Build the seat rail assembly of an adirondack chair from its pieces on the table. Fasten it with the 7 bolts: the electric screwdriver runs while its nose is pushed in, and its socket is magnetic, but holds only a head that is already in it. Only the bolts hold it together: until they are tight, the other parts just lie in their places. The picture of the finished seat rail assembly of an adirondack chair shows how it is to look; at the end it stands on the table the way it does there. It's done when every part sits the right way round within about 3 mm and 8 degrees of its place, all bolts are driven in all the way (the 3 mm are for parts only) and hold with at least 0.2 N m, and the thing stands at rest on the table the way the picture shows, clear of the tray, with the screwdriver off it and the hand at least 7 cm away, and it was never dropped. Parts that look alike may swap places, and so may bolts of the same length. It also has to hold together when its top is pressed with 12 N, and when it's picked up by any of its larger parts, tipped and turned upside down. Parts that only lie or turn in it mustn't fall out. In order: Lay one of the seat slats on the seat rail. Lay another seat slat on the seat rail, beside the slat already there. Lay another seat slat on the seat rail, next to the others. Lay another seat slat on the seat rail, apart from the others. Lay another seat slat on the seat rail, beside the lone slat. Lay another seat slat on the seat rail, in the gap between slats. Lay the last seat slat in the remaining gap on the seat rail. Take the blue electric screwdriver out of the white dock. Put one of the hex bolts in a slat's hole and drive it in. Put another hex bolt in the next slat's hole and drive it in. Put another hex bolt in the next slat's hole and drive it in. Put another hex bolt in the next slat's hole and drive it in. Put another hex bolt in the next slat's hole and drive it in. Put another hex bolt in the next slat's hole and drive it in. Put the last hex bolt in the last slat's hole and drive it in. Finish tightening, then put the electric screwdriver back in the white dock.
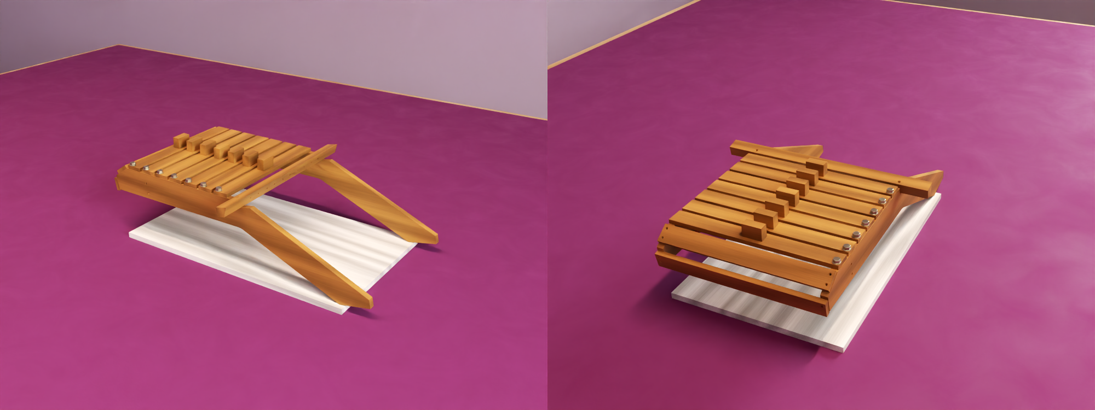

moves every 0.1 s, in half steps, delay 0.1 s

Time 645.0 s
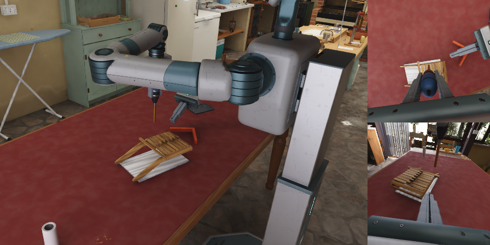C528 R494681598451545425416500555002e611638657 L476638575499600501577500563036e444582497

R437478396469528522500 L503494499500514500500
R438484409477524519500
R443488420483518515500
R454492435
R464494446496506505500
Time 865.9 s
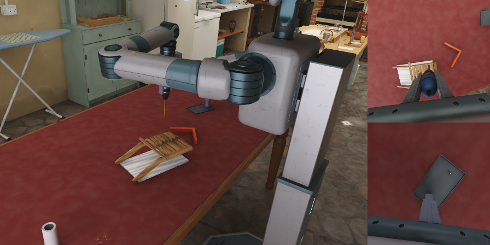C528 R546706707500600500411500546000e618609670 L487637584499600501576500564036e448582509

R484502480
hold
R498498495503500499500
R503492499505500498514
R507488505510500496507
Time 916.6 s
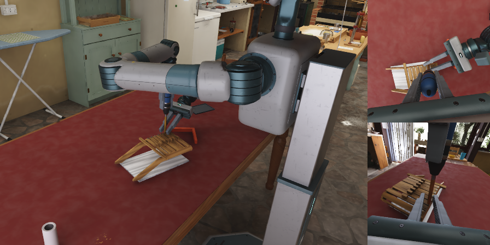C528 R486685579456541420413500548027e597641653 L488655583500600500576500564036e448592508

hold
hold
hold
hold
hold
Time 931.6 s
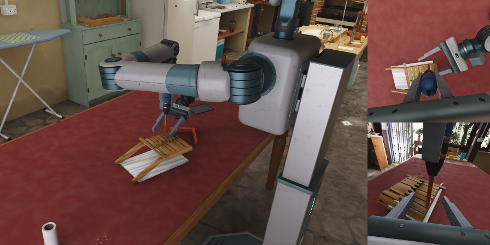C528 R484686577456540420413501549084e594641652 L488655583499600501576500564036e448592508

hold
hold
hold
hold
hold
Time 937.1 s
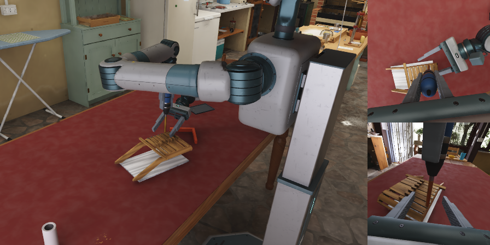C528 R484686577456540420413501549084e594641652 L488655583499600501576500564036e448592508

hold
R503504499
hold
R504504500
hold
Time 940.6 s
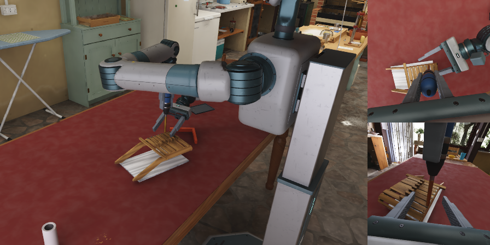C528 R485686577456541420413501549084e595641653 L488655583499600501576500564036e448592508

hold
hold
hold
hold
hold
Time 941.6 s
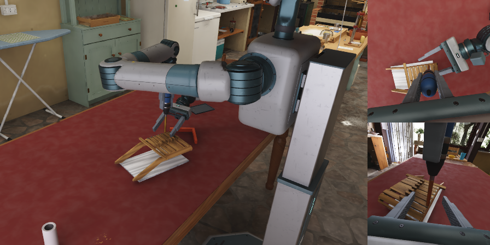C528 R485686577456541420413501549084e595641653 L488655583499600501576500564036e448592508

hold
hold
hold
hold
hold
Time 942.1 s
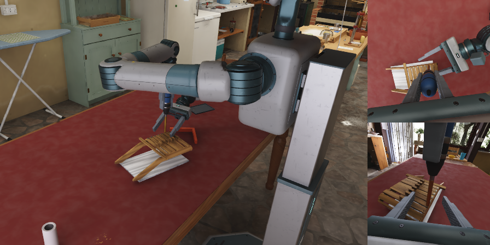C528 R485686577456541420413501549084e595641653 L488655583499600501576500564036e448592508

hold
hold
hold
hold
hold
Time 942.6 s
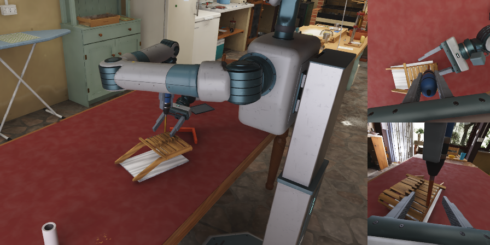C528 R485686577456541420413501549084e595641653 L488655583499600501576500564036e448592508

hold
hold
hold
hold
hold
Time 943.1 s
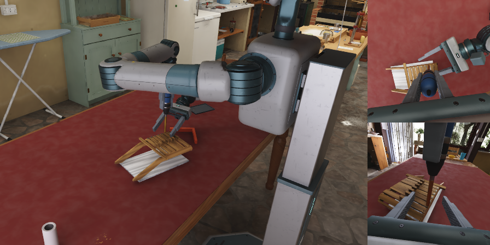C528 R485686577456541420413501549084e595641653 L488655583499600501576500564036e448592508

hold
hold
hold
hold
hold
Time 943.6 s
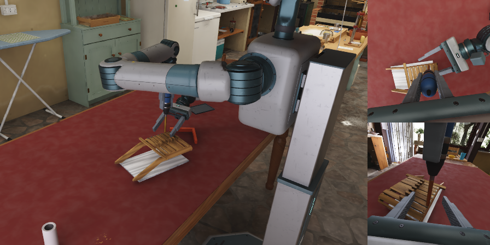C528 R485686577456541420413501549084e595641653 L488655583499600501576500564036e448592508

hold
hold
hold
hold
hold
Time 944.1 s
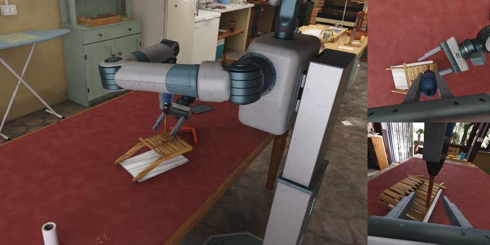C528 R485686577456541420413501549084e595641653 L488655583499600501576500564036e448592508

hold
hold
hold
hold
hold
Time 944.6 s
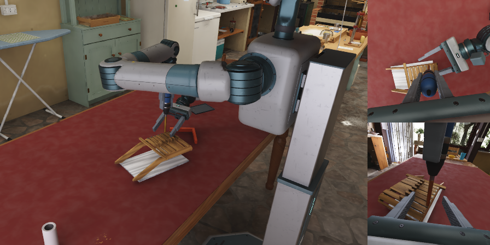C528 R485686577456541420413501549084e595641653 L488655583499600501576500564036e448592508

hold
hold
hold
hold
hold
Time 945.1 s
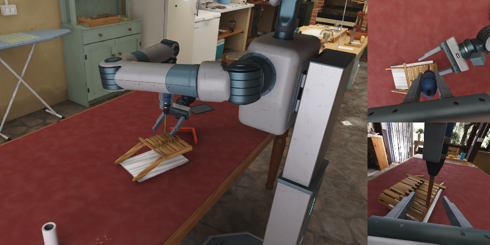C528 R485686577456541420413501549084e595641653 L488655583499600501576500564036e448592508

hold
hold
hold
hold
hold
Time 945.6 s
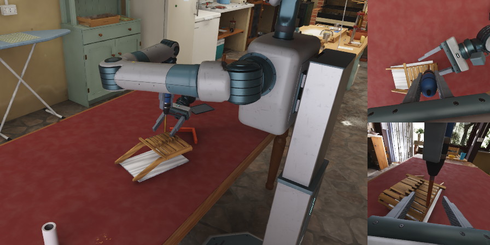C528 R485686577456541420413501549084e595641653 L488655583499600501576500564036e448592508

hold
hold
hold
R503498499
R501494498
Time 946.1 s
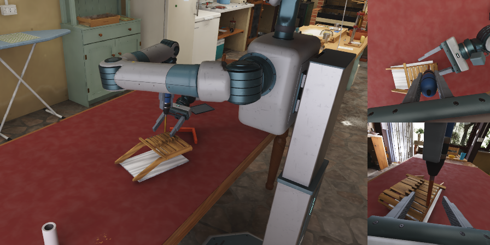C528 R485686577456541420413501549084e595641653 L488655583499600501576500564036e448592508

R500492496
R497492492
R496496488
R493498486
R494498484
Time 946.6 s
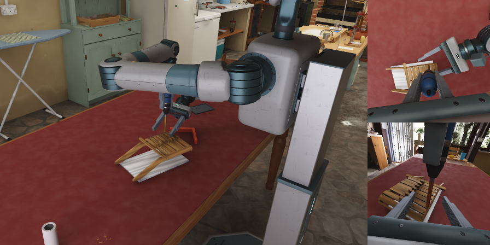C528 R484685577456541420413501548084e594641653 L488655583499600500576500564036e448592508

R494498484
R497498486
hold
hold
hold
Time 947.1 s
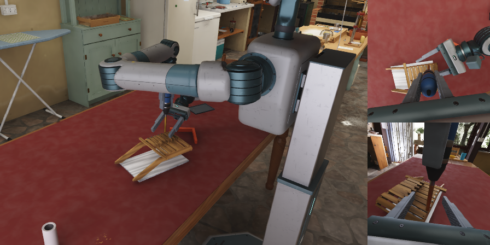C528 R483685574456541420413501548084e593641652 L488655583499600501576500564036e448592508

hold
hold
hold
hold
hold
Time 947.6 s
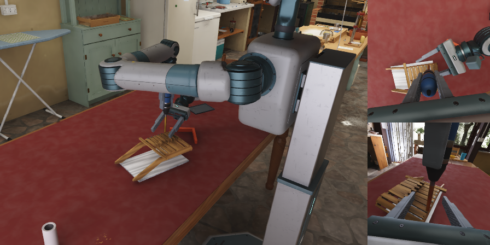C528 R483685574456541420413501548084e593641652 L488655583499600501576500564036e448592508

hold
hold
hold
hold
hold
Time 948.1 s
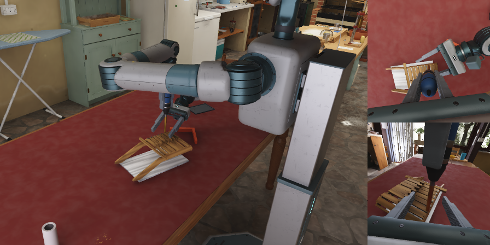C528 R483685574456541420413501548084e593641652 L488655583499600501576500564036e448592508

hold
hold
hold
hold
hold
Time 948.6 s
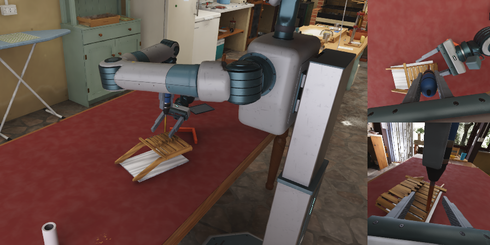C528 R483685574456541420413501548084e593641652 L488655583499600501576500564036e448592508

hold
hold
hold
hold
hold
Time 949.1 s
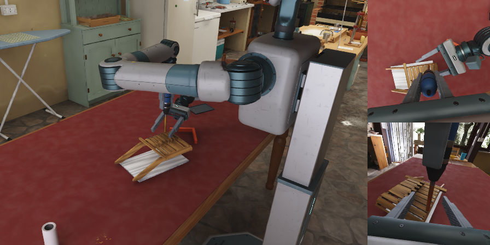C528 R483685574456541420413501548084e593641652 L488655583499600501576500564036e448592508

hold
hold
hold
hold
hold
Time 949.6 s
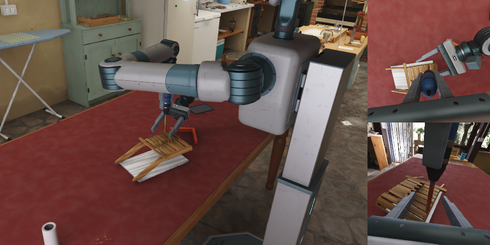C528 R483685574456541420413501548084e593641652 L488655583499600501576500564036e448592508

hold
hold
hold
hold
hold
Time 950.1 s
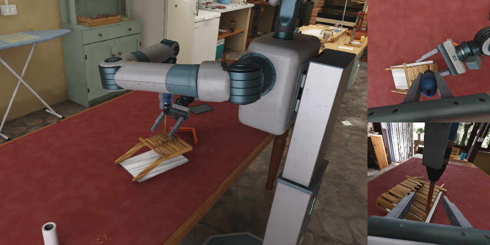C528 R483685574456541420413501548084e593641652 L488655583499600501576500564036e448592508

hold
hold
hold
hold
hold
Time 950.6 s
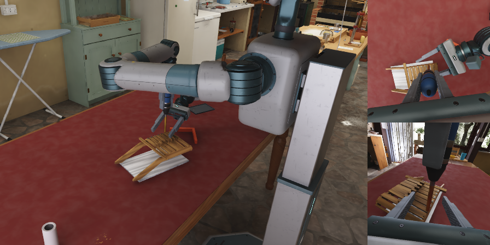C528 R483685574456541420413501548084e593641652 L488655583499600501576500564036e448592508

hold
hold
hold
hold
hold
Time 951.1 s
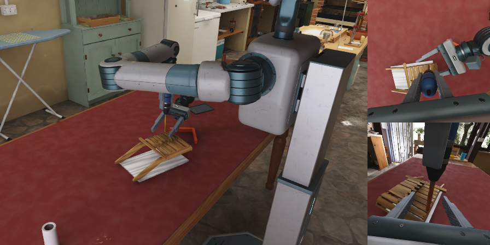C528 R483685574456541420413501548084e593641652 L488655583499600501576500564036e448592508

hold
hold
hold
hold
hold
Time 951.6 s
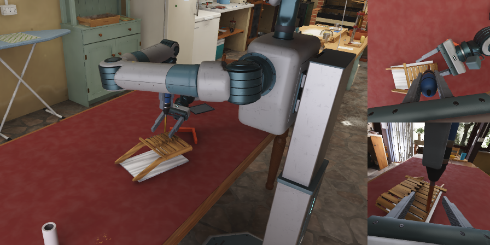C528 R483685574456541420413501548084e593641652 L488655583499600501576500564036e448592508

hold
hold
hold
hold
hold
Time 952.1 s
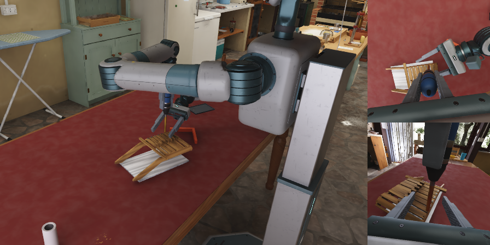C528 R483685574456541420413501548084e593641652 L488655583499600501576500564036e448592508

hold
hold
hold
hold
R503498497
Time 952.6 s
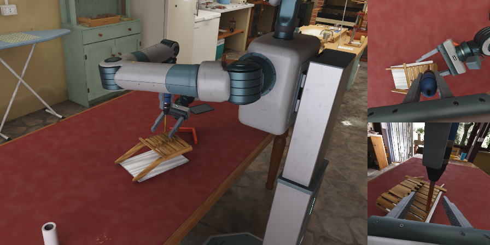C528 R483685574456541420413501548084e593641652 L488655583499600501576500564036e448592508

hold
R503498499
R503498499
R502498501
R503498499
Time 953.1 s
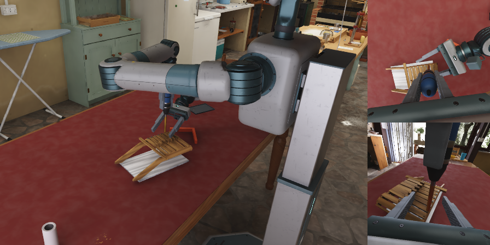C528 R484685574456541420413500548084e593641652 L488655583499600501576500564036e448592508

hold
hold
R501498498
hold
hold
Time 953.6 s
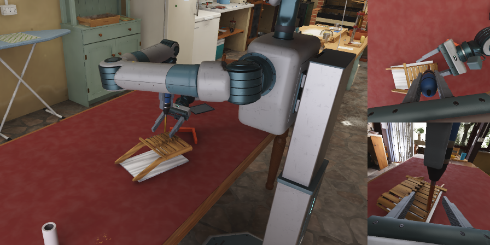C528 R484685574456541420413501548084e593641652 L488655583499600501576500564036e448592508

hold
hold
hold
hold
hold
